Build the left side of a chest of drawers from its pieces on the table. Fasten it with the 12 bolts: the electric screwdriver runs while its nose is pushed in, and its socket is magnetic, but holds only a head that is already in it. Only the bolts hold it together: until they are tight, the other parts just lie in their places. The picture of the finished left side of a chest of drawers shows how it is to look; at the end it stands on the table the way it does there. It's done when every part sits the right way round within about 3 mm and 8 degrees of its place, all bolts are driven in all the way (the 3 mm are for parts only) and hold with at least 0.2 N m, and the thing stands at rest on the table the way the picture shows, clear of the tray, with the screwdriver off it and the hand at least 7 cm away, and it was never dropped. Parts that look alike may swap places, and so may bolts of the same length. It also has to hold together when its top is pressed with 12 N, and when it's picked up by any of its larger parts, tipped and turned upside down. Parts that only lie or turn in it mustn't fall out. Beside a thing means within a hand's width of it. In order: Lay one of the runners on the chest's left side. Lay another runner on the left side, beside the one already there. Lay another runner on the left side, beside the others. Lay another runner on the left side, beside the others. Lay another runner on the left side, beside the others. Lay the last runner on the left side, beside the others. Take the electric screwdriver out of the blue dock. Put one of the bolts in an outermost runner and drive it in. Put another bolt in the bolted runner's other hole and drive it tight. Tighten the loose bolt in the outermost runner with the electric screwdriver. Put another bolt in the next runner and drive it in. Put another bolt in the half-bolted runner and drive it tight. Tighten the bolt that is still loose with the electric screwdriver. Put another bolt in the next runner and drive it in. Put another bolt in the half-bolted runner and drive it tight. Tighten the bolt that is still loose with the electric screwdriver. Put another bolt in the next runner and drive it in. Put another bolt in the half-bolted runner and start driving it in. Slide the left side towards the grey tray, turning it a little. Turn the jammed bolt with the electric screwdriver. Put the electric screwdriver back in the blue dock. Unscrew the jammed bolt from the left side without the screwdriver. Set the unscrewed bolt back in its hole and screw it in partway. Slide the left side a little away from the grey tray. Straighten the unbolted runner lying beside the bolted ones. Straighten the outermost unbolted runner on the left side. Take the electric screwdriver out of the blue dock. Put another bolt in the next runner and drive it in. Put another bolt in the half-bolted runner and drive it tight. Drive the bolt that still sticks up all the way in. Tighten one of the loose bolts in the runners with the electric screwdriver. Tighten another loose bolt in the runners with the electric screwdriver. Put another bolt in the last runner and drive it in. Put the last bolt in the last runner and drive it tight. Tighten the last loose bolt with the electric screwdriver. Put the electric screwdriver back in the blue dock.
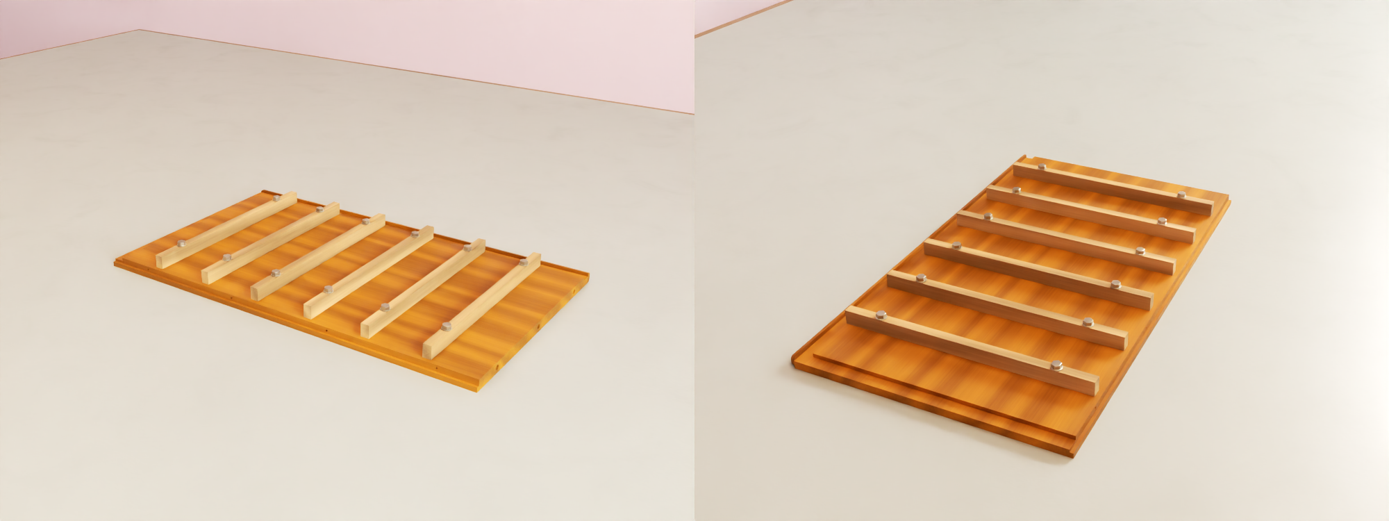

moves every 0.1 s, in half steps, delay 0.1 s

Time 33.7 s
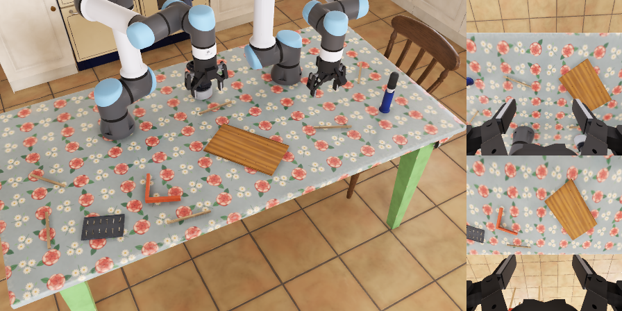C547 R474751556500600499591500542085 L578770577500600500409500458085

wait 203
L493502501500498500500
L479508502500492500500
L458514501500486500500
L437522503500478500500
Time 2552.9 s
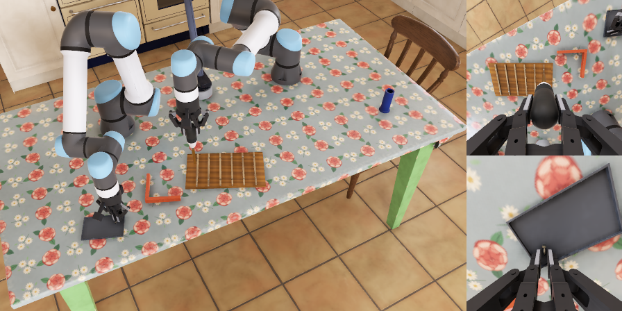C547 R389843494500600500408500538010 L459776536500600499400500498036

hold
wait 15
R500502500500500500497
hold
hold
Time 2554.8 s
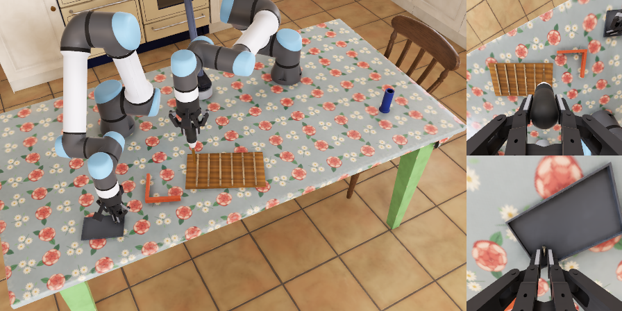C547 R389843494500600500408500538003 L459776536500600499400500498036

hold
hold
hold
hold
hold
hold
hold
hold
hold
hold
hold
hold
hold
hold
hold
hold
hold
hold
hold
R500500500
hold
R500502500
hold
hold
hold
hold
hold
hold
hold
hold
hold
R500500500
hold
R500502500
hold
hold
hold
hold
hold
hold
hold
hold
R500500500
hold
R500502500
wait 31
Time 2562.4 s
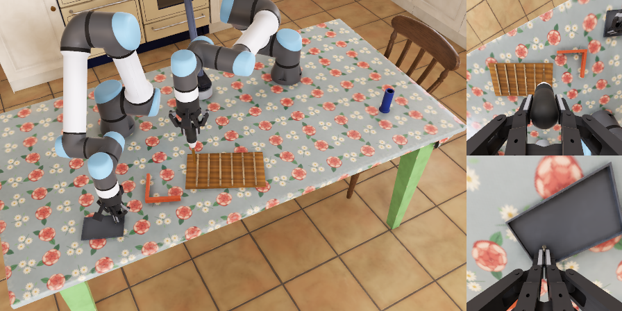C547 R389843494500600500408500538002 L459776536500600499400500498036

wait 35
R500494500 L500498509500498500500
R500478500 L500498524500496500500
R506464507496508500500 L500496546498490499500
R516460518492520503500 L500496565498482499500
R527464529488536508500 L499494581497474501500
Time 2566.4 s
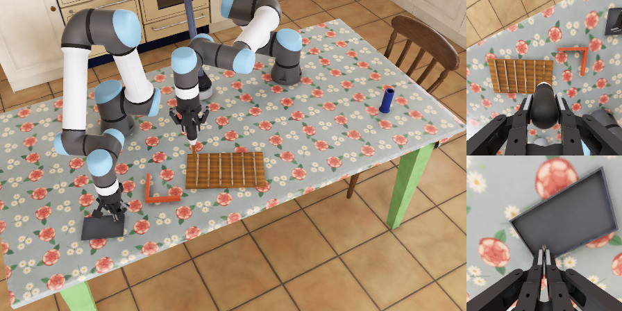C547 R390839494500600499409501541002 L459776541500600499400500494036

R536474538484550512500 L500494585499472502500
R539482541482560516500 L500496579500474500500
R536488542481564518500 L500500570500480500500
R534492541484566521500 L500506550500488500500
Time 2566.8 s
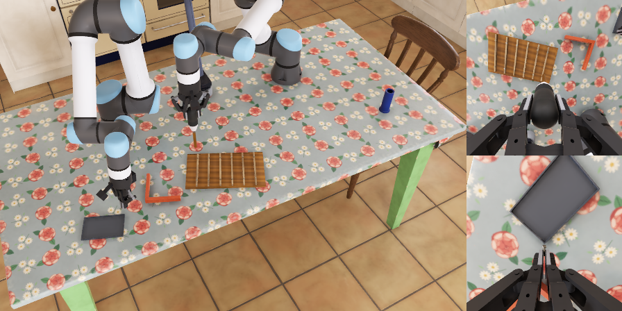C547 R397833502490599489428500570002 L459776559500600497403499474036

R533496539488566523500 L499516526
R532498536489564526500 L500522509
R530498535493564525500 L499524502
R529496534497566527500 L500516500
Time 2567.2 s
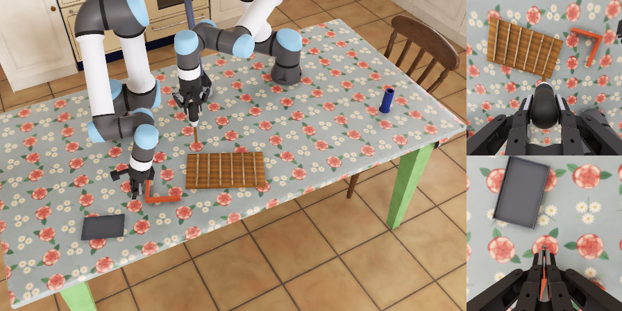C547 R404832511467594489470501595002 L459779566500600497405499469036

R529494534501566527500
R529496534504566526500
R529496534508566526500
R529496534513566525500
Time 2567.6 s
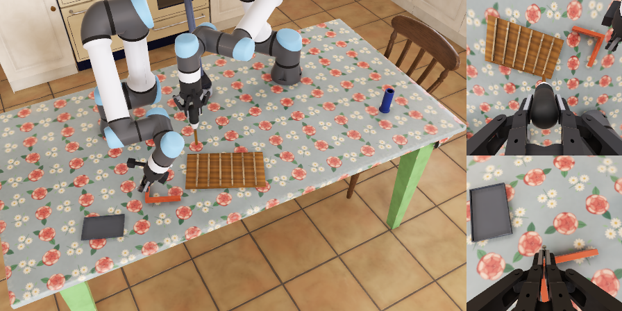C547 R411831518449586508519502598002 L459782566500600497405499469036

R529496534516566524500
R530496537517568521500
R530496537520570520500
R530494535523568517500
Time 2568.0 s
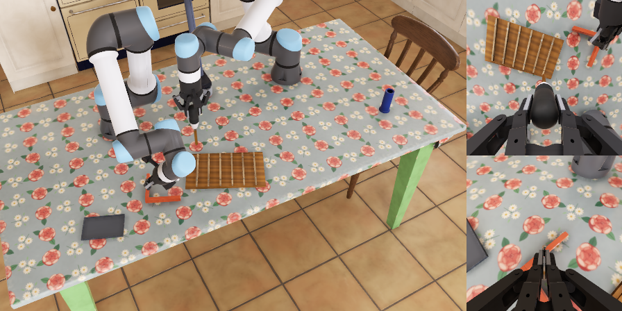C547 R417830526447574542563502578002 L459782566500600497405499469036

R531496533527568514500
R533496534527568512500
R533496534529570508500
R533494534529570504500
